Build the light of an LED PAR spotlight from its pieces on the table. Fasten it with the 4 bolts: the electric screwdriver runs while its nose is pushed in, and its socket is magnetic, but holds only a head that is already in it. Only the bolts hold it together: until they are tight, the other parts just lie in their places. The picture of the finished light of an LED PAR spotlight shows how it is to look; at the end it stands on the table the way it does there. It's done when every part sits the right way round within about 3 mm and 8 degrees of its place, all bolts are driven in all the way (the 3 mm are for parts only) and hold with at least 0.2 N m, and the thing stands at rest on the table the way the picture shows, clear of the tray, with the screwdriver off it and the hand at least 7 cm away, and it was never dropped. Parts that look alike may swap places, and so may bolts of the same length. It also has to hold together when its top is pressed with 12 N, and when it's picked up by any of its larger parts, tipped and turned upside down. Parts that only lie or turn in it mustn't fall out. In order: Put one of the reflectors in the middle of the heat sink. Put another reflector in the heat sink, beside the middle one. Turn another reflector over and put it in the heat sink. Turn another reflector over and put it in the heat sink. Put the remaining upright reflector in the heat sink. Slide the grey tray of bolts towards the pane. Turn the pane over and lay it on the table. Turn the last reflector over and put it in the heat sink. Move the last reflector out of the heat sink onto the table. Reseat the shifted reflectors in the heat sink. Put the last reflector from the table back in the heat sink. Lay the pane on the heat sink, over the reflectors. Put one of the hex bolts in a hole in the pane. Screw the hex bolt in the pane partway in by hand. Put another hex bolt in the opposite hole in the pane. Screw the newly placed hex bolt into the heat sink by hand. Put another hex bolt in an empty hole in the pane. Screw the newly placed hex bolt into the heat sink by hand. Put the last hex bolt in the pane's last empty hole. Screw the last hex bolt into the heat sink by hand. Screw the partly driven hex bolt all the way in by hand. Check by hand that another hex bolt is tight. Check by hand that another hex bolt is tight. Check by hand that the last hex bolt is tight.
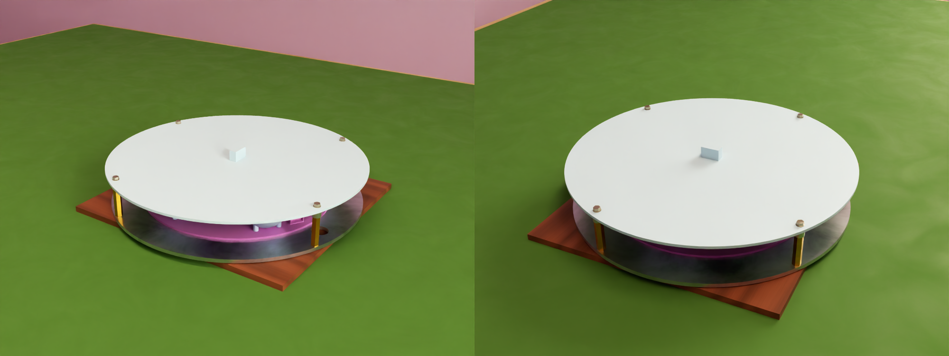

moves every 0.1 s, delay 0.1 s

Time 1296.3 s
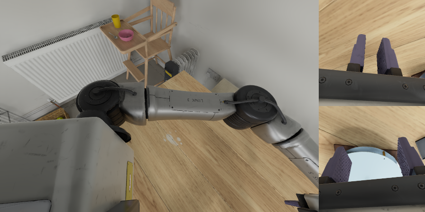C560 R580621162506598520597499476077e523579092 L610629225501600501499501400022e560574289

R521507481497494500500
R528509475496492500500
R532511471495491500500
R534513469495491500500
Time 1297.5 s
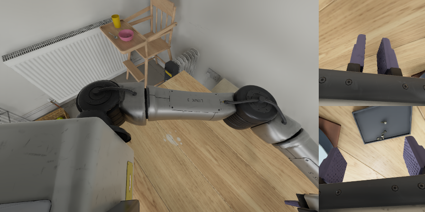C560 R617634128500600503599500511094e539583106 L610629225501600501499501400022e560574289

R512504488
R505502496
hold
hold
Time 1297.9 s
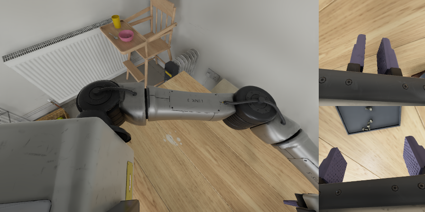C560 R621636124500600501599500514094e541584108 L610630225501600501499501400022e560574289

hold
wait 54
R496499503
R487497508
R476494514
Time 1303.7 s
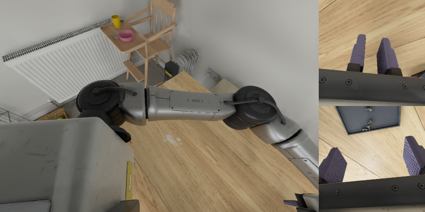C560 R620636125501600500599499514094e540583106 L610629225501600501499501400022e560574289

R467490520
R461488525
R457487528
R456487528
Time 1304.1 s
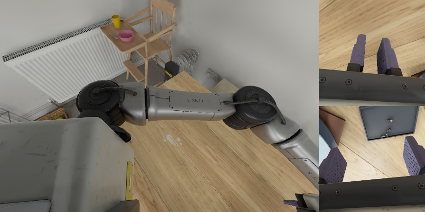C560 R606632133501600500599499514094e531582098 L610629225501600501499501400022e560574289

R458486527e484492486
R458487527
R456487528
R455487529
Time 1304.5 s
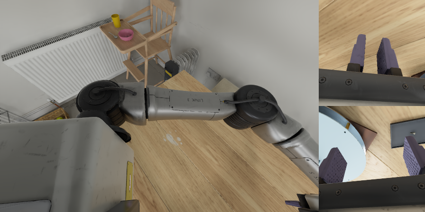C560 R589624145501600500599499514094e524577093 L610627225501600501499501400022e560573290

R456489528
R457489528
R459488528
R463488525
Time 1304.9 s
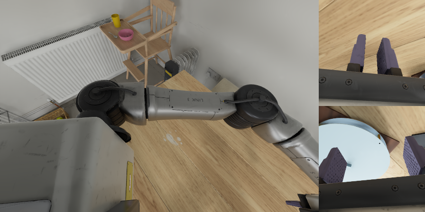C560 R571620157501600500599499514094e521576091 L610627225501600501499501400022e560573290

R470491519
R480495512
R491498506
hold
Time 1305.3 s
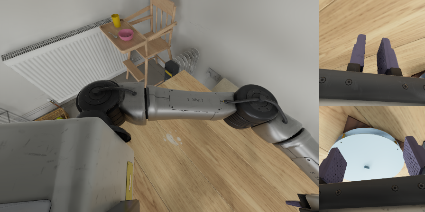C560 R560617163501600500599499514094e522576091 L610627225501600501499501400022e560573290

hold
hold
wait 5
B500500499
B500501494
